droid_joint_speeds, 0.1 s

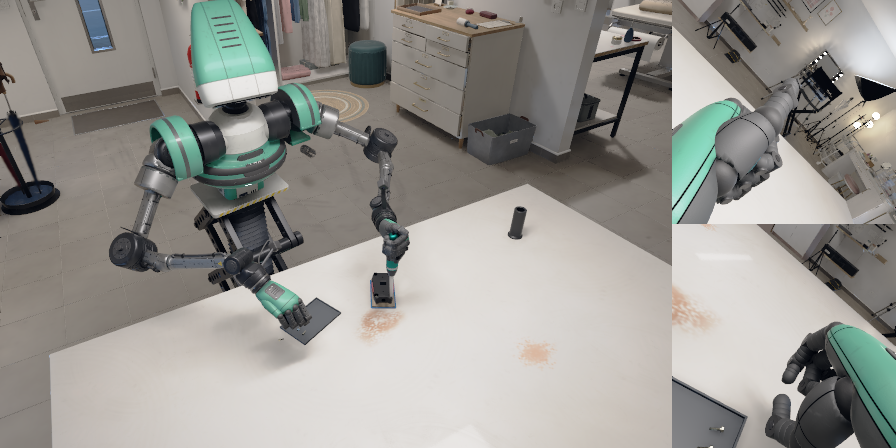R joints 34 44 -35 108 34 -51 31, 570 -153 843, 21 18 -96, 94 23 25, 4, tips 18 33 106, 18 61 108, 6 44 74, -10 40 66, -22 39 60. L joints 57 51 -66 100 127 13 26, 626 71 995, 34 -94 -1, -94 -34 -4, 0, tips 66 -94 80, 22 -37 67, 5 -35 68, -11 -30 63, -27 -37 70. Torso joints 230. Base. Camera 1316 -553 1738, -67 47 -58, 60 80 -4

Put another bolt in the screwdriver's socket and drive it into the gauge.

[0.17, -0.02, 0.15, -0.08, 0.87, -0.58, -1.30, 0.96, 0.000, 0.000, 0.000, 0.000, 0.000, 0.000, 0.000, 0.000, 0.000, 0.000, 0.000, 0.000, 0.000, 0.000, 0.000, 0.02, 0.00, -0.01, 0.00, 0.03, 0.00, -0.02, 1.00, 0.000, 0.000, 0.000, 0.000, 0.000, 0.000, 0.000, 0.000, 0.000, 0.000, 0.000, 0.000, 0.000, 0.000, 0.000, -0.003, 0.000, 0.000, 0.00]
